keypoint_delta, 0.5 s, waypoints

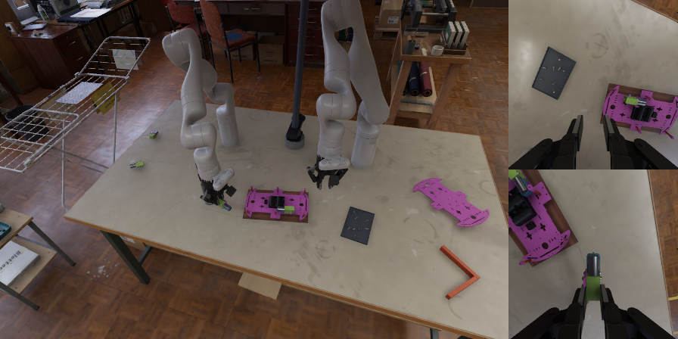R -198 811 697, 1 100 8, -59 7 -80, 18. L 188 752 690, 0 100 1, -100 0 -4, 29. Camera 1712, -6 69 72, 100 8 0

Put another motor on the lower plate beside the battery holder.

R626513525470502487500498492 L550514490509500528494500470
